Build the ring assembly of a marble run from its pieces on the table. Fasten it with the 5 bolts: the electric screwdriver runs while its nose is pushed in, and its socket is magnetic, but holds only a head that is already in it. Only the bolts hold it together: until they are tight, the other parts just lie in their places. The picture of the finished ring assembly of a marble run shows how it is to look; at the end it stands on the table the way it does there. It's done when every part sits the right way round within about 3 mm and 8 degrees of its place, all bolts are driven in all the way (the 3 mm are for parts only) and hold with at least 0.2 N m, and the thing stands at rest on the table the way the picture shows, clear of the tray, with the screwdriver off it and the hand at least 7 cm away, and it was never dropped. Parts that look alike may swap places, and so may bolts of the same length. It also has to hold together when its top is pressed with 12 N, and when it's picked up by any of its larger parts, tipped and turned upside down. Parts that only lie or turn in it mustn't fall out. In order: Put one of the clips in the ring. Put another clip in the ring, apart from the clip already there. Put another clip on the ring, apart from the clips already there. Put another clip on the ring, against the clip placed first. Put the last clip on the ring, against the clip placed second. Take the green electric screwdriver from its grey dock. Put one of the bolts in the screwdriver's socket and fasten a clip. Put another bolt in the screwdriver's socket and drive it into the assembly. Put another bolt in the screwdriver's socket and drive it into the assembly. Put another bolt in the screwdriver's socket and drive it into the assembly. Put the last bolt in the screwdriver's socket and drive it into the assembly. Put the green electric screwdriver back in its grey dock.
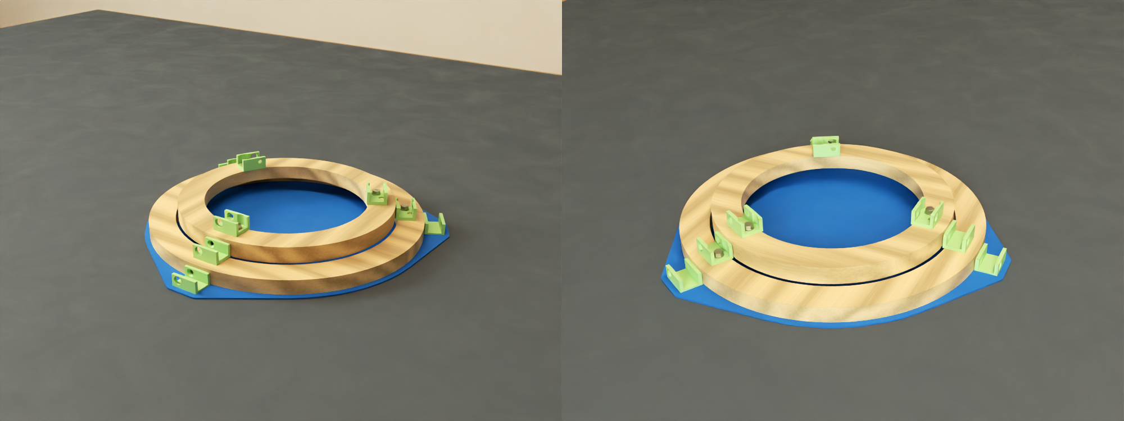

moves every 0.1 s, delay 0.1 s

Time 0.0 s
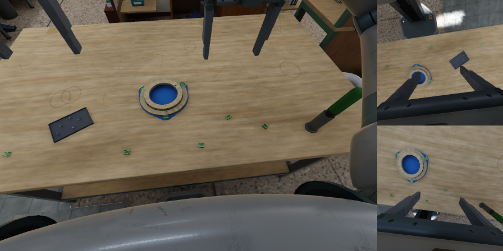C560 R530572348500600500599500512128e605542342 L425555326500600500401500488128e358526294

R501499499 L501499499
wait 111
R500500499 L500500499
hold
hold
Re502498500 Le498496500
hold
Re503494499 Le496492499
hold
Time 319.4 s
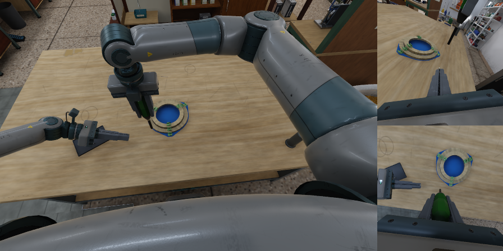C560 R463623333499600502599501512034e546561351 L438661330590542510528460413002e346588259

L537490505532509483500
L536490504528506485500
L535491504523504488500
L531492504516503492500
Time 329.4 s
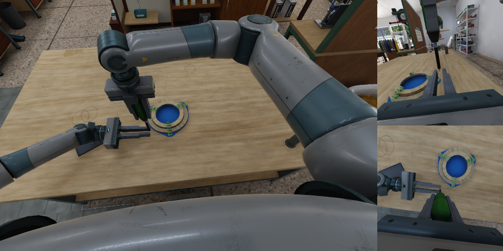C560 R459625333499600502599501512034e543562350 L460656334599512511512499401016e357607261

R501487498
R501488497
R501489498
R501491499
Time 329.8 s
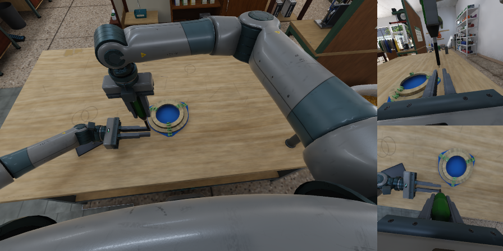C560 R459622333499600502599501512034e543560350 L460656334599512511512499401016e356607261

hold
hold
hold
hold
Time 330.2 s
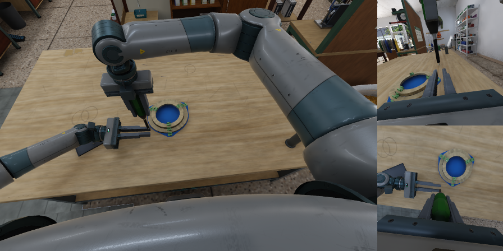C560 R459621333499600502599501512034e543560350 L460656334599512511512499401016e357607261

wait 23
R501497501 L501499500500500500484
R501497504 L501500502500499502500
R500495511 L501500505499498504500e498492506
R499494518 L501501510498496508500
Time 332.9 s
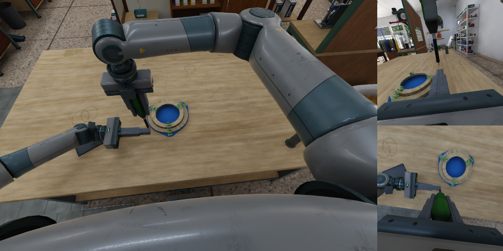C560 R459621334499600502599501512034e543559350 L460656334598514512513499401000e356606261

R498494528501500500500 L501502514497494511500
R497498538 L501504520495492514500
R495504546 L500505524495490517500
R494511550501501501500 L498505526495489518500
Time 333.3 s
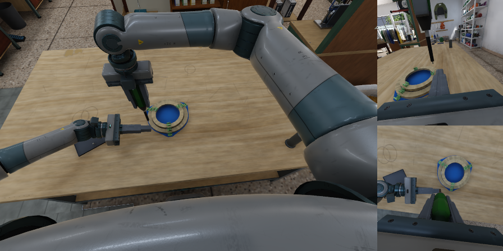C560 R458621346500600502599500512034e543558350 L460658341594529519521497402000e354600265

R493518551 L497504526495488518500
R495525551 L497504525495487518500
R496530548 L499504524496487517500
R497533544 L501506523498488514500
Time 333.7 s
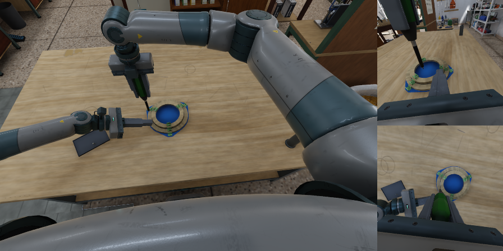C560 R455630365499600501599501511034e541562349 L459661350581550530537497407000e352588275

R497532536 L503508521499490511500
R497530527 L505511517499493508500
R497525518 L506512512499495505500
R498520510 L507512508
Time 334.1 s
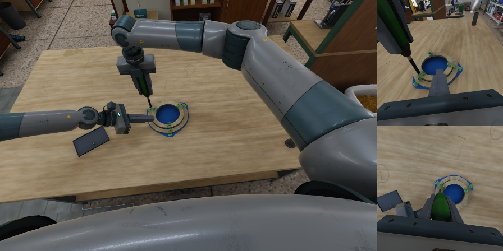C560 R454640373499600502599501511034e537567348 L460664355574557536544500410000e355577287

R499514504 L507510504
R500508501 L506507503500500501500
R501504499 L505504501
hold
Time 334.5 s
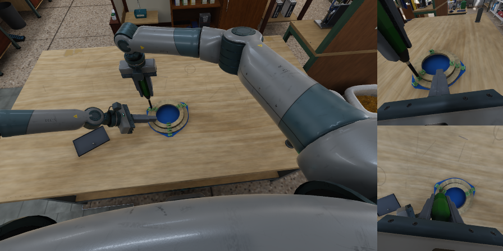C560 R454644375499600502599501511034e536569347 L462667357573557536545500410000e358578290

hold
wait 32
L501499499
R501498498 L501501499
L501502498
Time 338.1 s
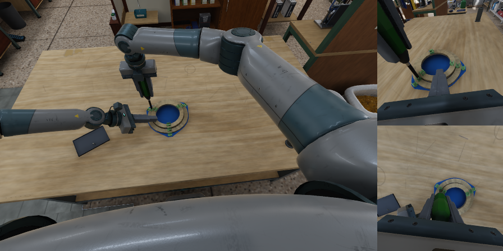C560 R454644375499600502599501511034e536569347 L462667357573558536545500410000e358579290

R500499497 L501502499
R500500498 L501502499
R501501498 L501502499
R502501499 L501502499
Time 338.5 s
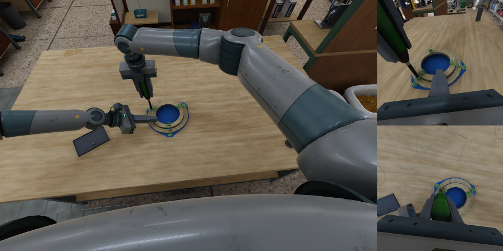C560 R453645374499600502599501511034e535569347 L462669357573558536544500410000e358580290

L501502499
R501500499
R501500498
R501501498
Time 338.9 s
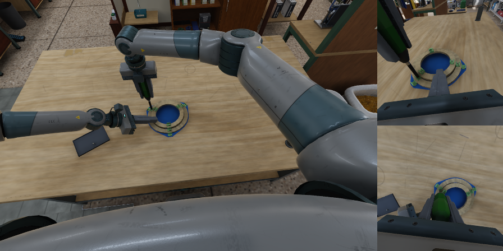C560 R453646374499600502599501511034e535570347 L462669357573557536544500410000e358581290

R501501499
R501501499
R501502499
R501502499
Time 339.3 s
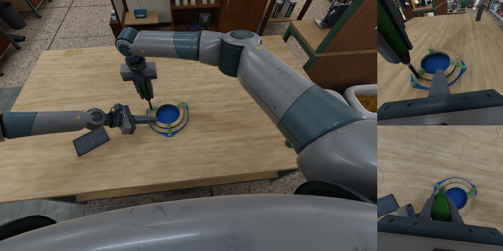C560 R453647374499600502599501511034e535571347 L462669357573557536545500410000e358581290

R501502499
R500502499
R500503500
R501503500
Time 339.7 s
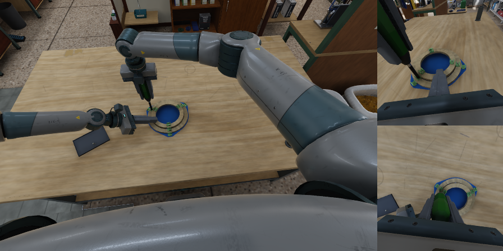C560 R453647374499600503599501511034e535571347 L461669357573557536545500410000e358581290

R501503499
hold
hold
R501503499
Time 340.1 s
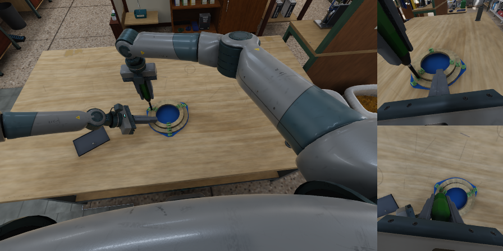C560 R453648374499600502599501511034e534571347 L461669358573557536545500410000e358581290

hold
hold
hold
hold
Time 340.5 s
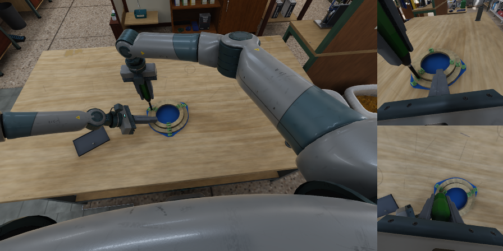C560 R453648374499600502599501511034e535571347 L461669358573557536545500410000e358581290

hold
R501503499
hold
hold
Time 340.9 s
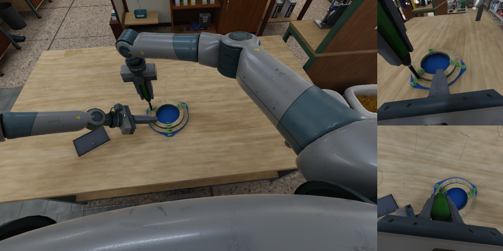C560 R453648374499600502599501511034e535571347 L461669358573557536545500410000e358581290

hold
hold
R501503498
hold
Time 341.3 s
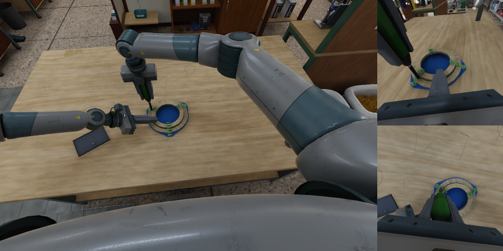C560 R453648374499600502599501511034e535571347 L462669358573557536545500410000e358581290

R501503499
hold
hold
R501503499
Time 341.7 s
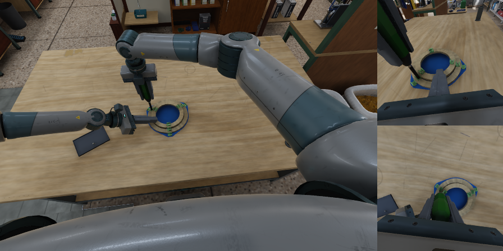C560 R453648374499600502599501511034e535571347 L461669358573557536545500410000e358581290

hold
hold
hold
hold
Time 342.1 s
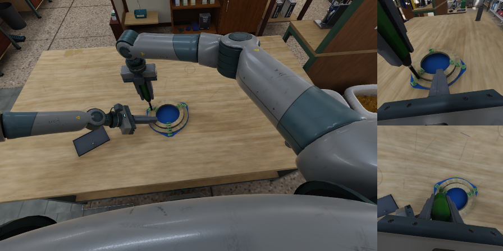C560 R453649374499600502599501511034e534571347 L461669358573557536545500410000e358581290

R501503499
hold
hold
hold
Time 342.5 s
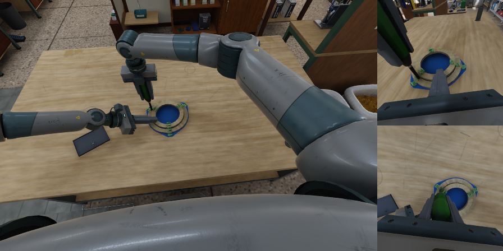C560 R453649374499600502599501511034e534572347 L461669358573557536545500410000e358581290

hold
hold
hold
hold
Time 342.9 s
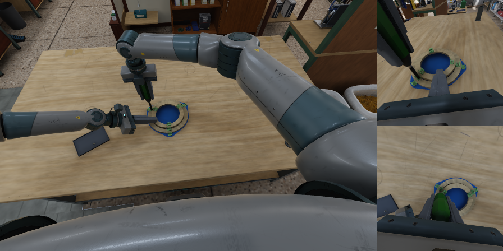C560 R453649374499600502599501511034e534572347 L461669357573557536545500410000e358581290

hold
hold
hold
hold
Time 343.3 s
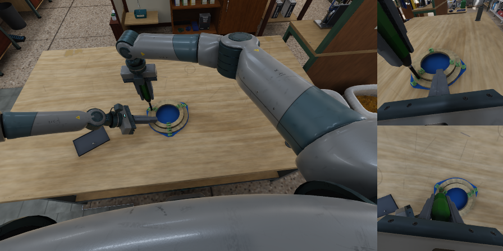C560 R453649374499600503599501511034e534572347 L462669358573557536545500410000e358581290

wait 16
L501500500
hold
L502500500
hold
hold
R502501500 L501501499
R501499500
R501497500 L502501499
R501494499
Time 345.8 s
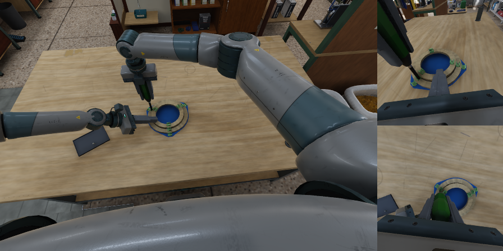C560 R453648375499600502599501511034e535571347 L462669358573557537545500410000e358581290

R501491499
R501485499
R502478499 L501502498
R502476499 L501501498
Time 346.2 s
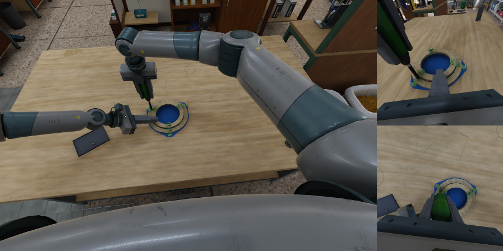C560 R453644374499600503599501511034e535569347 L462669358574557537545500410000e358581290

R502479499 L500501498
R501483500 L499499498
R501486500 L498496497
L495489495
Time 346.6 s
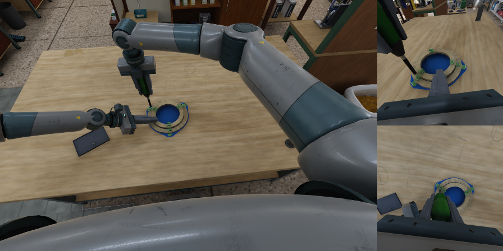C560 R453639374499600502599501511034e536566348 L461669357573557536545500410000e358581289

L490482494500500501514
L483478491499499500510
L478477488496497500500
L474481486491494499500
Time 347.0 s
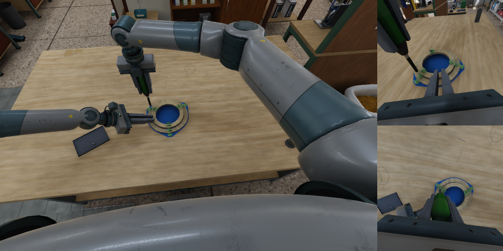C560 R453638374499600502599501511034e536565348 L456664355573558537546499411010e354574286

L472485486485490499500
R501498499 L473492486479485499500
L472496487474481499500
L473499488470477499500
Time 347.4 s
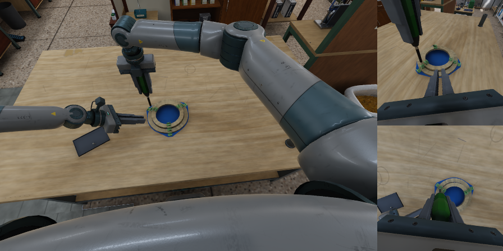C560 R453638374499600502599501511034e536566348 L446660350568565534561477424010e351561286

L472502488469475500500
L477502490475478501500
L484501492483484501500
L491500495489490501500
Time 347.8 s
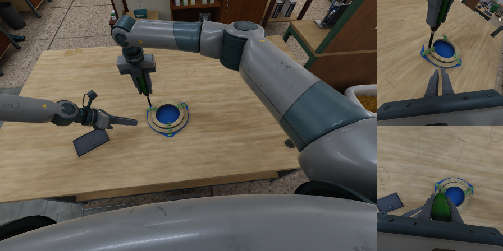C560 R453639374499600502599501511034e536566348 L439661347561573530575460447010e354547291

L494500496492493501500
L495500497493494501500e501497502
L495500497494494500500
L494500496494493501500e497502496
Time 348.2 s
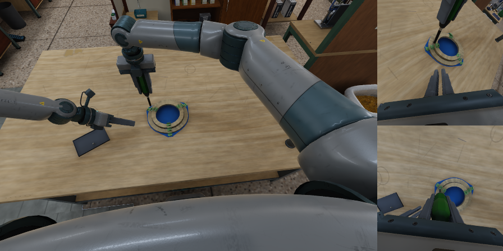C560 R453639374499600502599501511034e536566348 L437661346558576529578456456010e355544292

L493501497493493501500e497502496
L494500497494493501500e498501497
L494499497492491500500
L490502493488487501500
